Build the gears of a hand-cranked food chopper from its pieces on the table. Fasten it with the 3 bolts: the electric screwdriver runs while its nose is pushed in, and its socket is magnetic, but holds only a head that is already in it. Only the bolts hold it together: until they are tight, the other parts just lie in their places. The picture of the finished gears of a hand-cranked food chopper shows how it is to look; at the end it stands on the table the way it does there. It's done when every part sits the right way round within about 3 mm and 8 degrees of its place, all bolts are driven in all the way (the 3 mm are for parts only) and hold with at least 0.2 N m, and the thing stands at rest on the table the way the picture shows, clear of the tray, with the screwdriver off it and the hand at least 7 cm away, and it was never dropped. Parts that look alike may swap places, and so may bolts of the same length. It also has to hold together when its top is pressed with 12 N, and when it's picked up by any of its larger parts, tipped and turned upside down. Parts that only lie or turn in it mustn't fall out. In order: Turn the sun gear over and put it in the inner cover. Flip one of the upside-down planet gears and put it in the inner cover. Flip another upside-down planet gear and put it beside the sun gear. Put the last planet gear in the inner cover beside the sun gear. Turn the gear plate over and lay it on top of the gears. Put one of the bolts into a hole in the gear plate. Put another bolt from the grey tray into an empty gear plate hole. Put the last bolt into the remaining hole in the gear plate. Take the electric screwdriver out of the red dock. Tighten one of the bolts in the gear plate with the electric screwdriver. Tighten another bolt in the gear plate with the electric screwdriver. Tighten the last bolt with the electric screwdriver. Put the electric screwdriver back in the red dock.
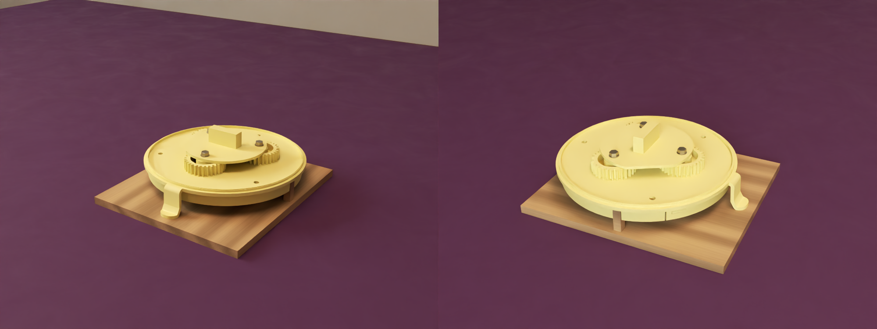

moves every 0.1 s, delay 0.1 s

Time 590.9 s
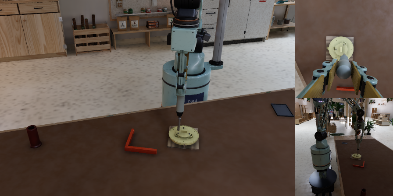C530 R529622474499600499476499403036e546462565

hold
hold
hold
hold
hold
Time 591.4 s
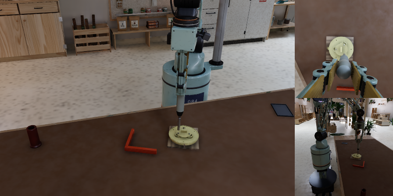C530 R529622474499600499476499403036e546462566

hold
hold
hold
hold
hold
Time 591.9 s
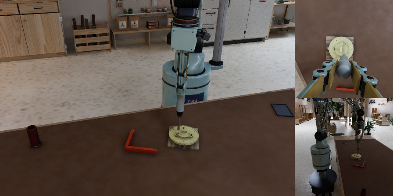C530 R529622474499600499476499403036e546462566

hold
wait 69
R499499499
R499500498
R499502498501500500500
R499504498
